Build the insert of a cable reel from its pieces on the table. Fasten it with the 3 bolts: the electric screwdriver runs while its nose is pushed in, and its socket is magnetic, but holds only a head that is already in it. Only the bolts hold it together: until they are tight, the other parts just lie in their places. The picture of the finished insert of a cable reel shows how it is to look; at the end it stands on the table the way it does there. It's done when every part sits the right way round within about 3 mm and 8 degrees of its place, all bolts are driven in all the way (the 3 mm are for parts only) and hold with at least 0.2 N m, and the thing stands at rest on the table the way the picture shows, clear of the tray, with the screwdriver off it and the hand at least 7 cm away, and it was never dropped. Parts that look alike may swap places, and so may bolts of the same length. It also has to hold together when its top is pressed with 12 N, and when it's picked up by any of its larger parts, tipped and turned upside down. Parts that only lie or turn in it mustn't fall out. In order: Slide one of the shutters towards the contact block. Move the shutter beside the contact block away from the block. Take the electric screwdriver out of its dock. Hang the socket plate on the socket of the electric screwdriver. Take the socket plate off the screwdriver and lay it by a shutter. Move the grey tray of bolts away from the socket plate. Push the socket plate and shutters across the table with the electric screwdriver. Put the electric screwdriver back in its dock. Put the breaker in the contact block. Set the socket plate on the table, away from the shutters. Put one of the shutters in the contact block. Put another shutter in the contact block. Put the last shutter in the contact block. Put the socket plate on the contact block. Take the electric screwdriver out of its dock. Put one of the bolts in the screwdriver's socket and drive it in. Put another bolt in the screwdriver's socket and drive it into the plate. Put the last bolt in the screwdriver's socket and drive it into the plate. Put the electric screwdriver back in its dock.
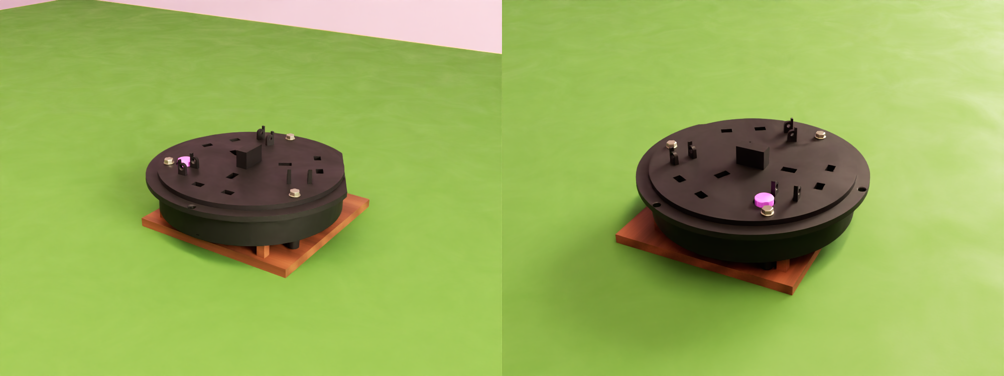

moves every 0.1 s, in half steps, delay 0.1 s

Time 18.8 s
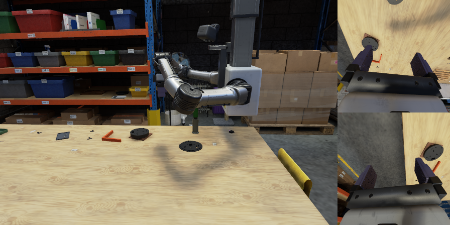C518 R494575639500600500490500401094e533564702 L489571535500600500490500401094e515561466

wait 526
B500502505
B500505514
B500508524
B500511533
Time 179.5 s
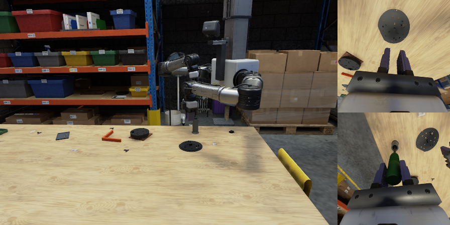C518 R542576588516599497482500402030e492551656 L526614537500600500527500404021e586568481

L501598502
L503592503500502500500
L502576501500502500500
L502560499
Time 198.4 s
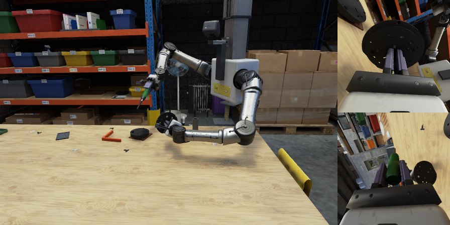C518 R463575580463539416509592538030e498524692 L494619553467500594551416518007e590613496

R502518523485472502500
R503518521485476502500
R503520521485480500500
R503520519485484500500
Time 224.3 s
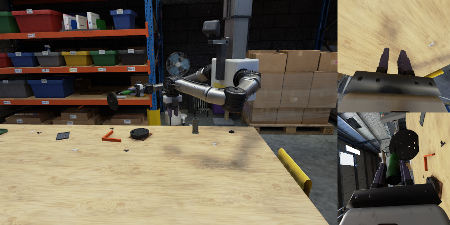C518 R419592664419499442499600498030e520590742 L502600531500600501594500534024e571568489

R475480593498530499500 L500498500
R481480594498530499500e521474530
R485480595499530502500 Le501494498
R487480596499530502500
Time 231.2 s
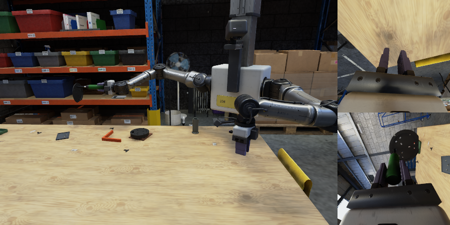C518 R374577626403498525498600500030e483559661 L565609433500600500561500579024e646577434

R500566500e500570500 L500568500e500568500
R500568500e502572499 L500570500e500570500
R498568499e501572496 L498570501e501570498
R498566499e503568497 L498566499e499568498
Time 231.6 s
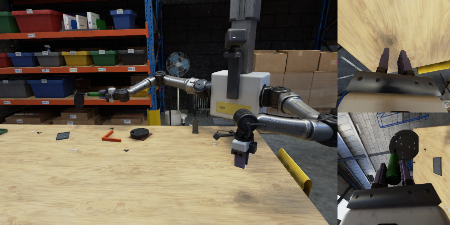C518 R374592626403498525498600500030e482574661 L565624433500600500561500579024e646592435

R499560502e503562497 L498562499e501564496
R500552500e505556495 L500554500e501556496
R498542499e503548495 L499546502e502546494
R498530499e503536495 L500532500e500534494
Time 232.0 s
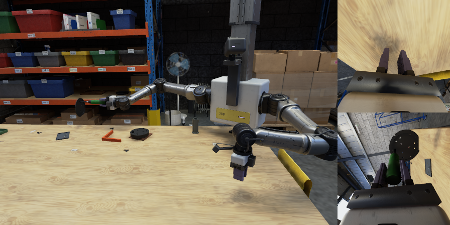C518 R374605626403498525498600500030e482586661 L565636433500600500561500579024e646604435

R498518501 L498520499
R500506500
hold
hold
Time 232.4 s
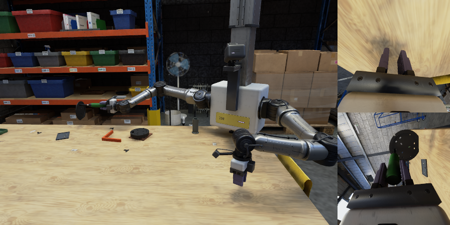C518 R375608626403498525498600500030e482588661 L565640433500600500561500579024e646606435

hold
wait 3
R498496499 L500498500
Re503516503 Le498510499
Re505526505 L498500499
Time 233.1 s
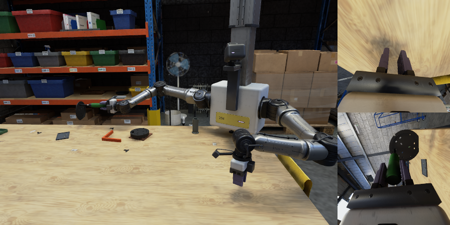C518 R374608625403498525498600500030e483589661 L565639433500600500561500579024e646607435

Re505528505 Le496518499
R499496502e503520503
L500502500
hold
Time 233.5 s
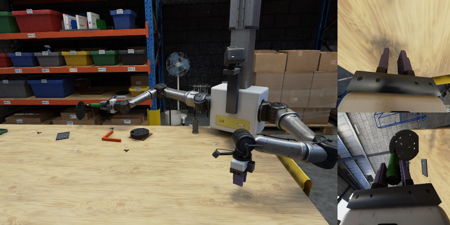C518 R374608626403498525498600500030e483594662 L565640433500600500561500579024e645610434

hold
hold
hold
hold
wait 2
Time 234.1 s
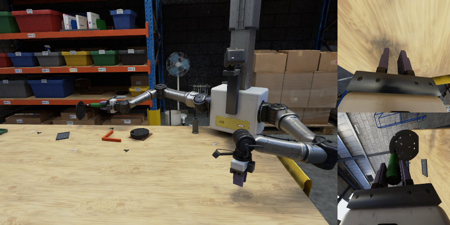C518 R374608626403498525498600500030e483593662 L565640433500600500561500579024e645610434

hold
L498500501
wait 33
R493498496499498502500
R482500491499494502500
R466500480499490502500
R453502469502486501500
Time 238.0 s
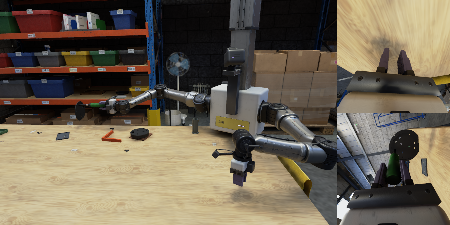C518 R372609624403498522498600500030e481595660 L565640433500600500561500579024e645610434

R439506457502480501500
R429508450499476502500
R424508444499476502500
R426510443499476502500
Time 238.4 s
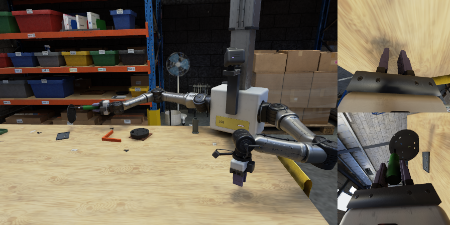C518 R358610615400499507499600500030e474603650 L565640433500600500561500579024e645610434

R431508442499476502500
R434504445499476502500
R443502451499480502500
R455502459499484502500
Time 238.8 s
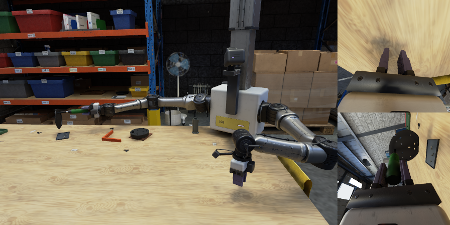C518 R344612604401499489499600500030e466611633 L565640433500600500561500579024e645610434

R468500471499488502500
R480498482499492502500 L500500500
R490498491
hold
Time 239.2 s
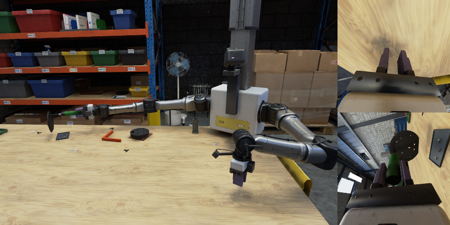C518 R338613598402499481499600500030e463612623 L565640433500600500561500579024e645610434

R499496498
hold
hold
hold
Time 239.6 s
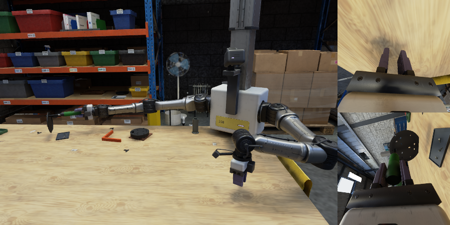C518 R338613598402499482499600500030e463612623 L565640433500600500561500579024e645610434

hold
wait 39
R500498500498500499500
R502502501
R502508501501500498500
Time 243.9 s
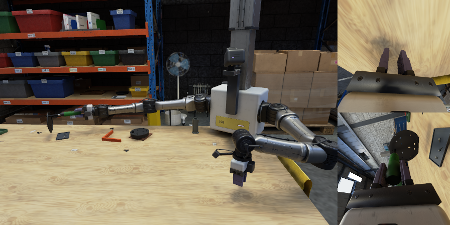C518 R338613598402500482500600499030e463612624 L565640433500600500561500579024e645610434

R502514499503498495500
R503516497502498494500
R502516499502500494500
R502514501
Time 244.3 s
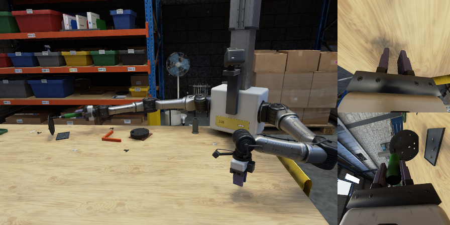C518 R339617598402504481504600501030e463611625 L565640433500600500561500579024e645610434

R500506500501500498500
R499502498
hold
hold
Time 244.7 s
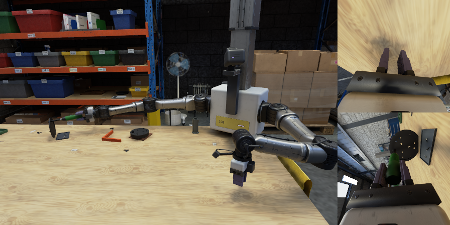C518 R339619598402507481507600502030e463610625 L565640433500600500561500579024e645610434

hold
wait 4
R500496500
R500498500
R500502500
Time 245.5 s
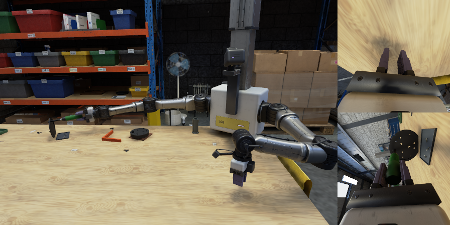C518 R339620598402507481507600502030e463611626 L565640433500600500561500579024e645610434

R498504499
R498506499
R499508502
R499506502
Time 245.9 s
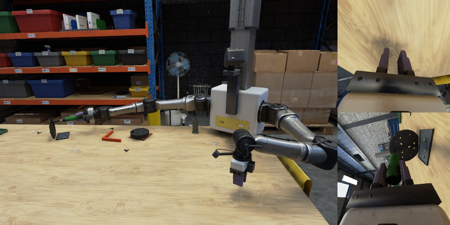C518 R339622598402507481507600502030e464612626 L565640433500600500561500579024e645610434

R500504500
R499502498
R498502499
R498502499
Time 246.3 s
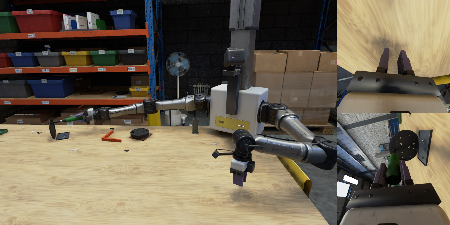C518 R339622598402506481506600501030e464613625 L565640433500600500561500579024e645610434

hold
hold
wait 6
R502500501
R506498502
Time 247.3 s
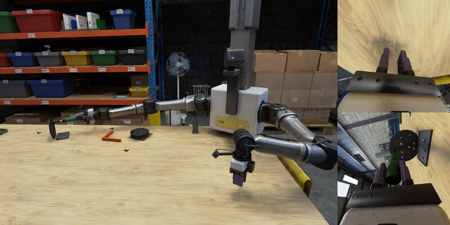C518 R339622598402506481505600501030e464614625 L565640433500600500561500579024e645610434

R510498503
R512498503
R514500504
R513500506
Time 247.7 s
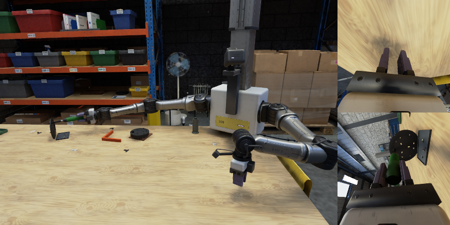C518 R341622598402506481506600501030e465613630 L565640433500600500561500579024e645610434

R513500506
R513500506501498498500
R507498504502498494500
R502498501504500493500
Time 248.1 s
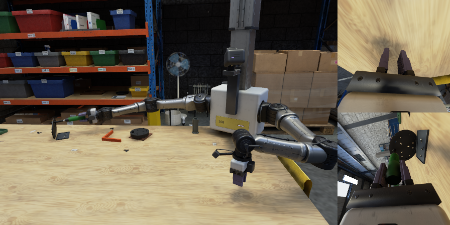C518 R344622600402506481506600501030e466611634 L565640433500600500561500579024e645610434

R495496497505500489500
R492492492506498485500
R492490490506498485500
R502494494506498485500
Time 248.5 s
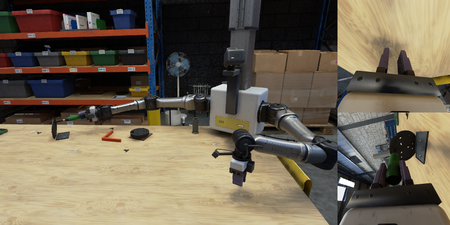C518 R342619599403514482513599504030e465606631 L565640433500600500561500579024e645610434

R520498501504498486500
R540502507503498488500
R550502513
R554504521
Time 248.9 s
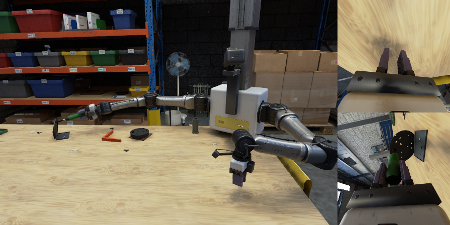C518 R345617599404519481518598506030e467604638 L565640432500600500561500579024e645610434

R550506522
R542506520
R529508514
R516510509503502495500
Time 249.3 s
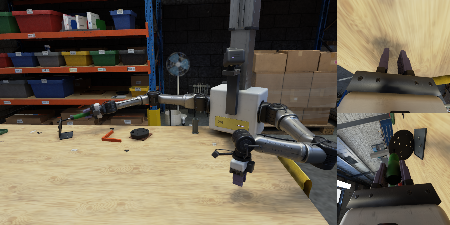C518 R353617602404518481518598506031e471603646 L565640433500600500561500579024e645610434

R513514506502502499500
R515516506500502500500
R516518509499502502500
R514518508499500504500
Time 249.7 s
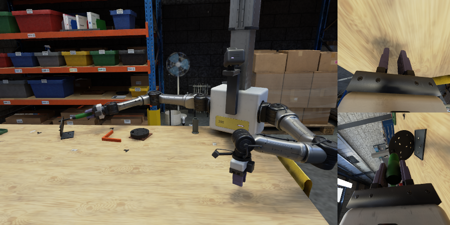C518 R355619603403515481514599505030e473603648 L565640433500600500561500579024e645610434

R510516509498500506500
R509516506497500505500
R509512505497502505500
R507506504498502506500
